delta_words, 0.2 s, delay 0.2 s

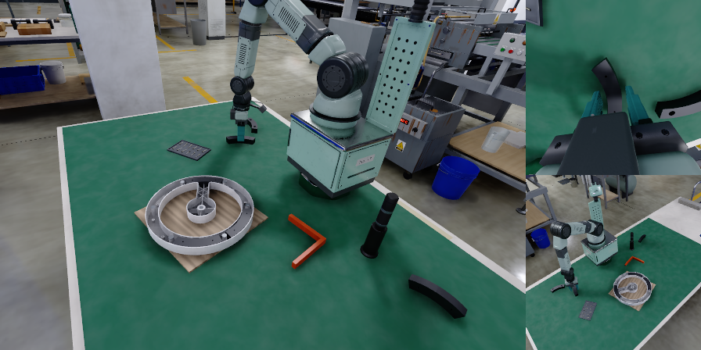R -57 584 1101, 0 100 0, -5 0 100, 44. Camera 616, 4 58 81, 100 -6 0

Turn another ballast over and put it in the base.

R down 1 tipaway 0 close 40
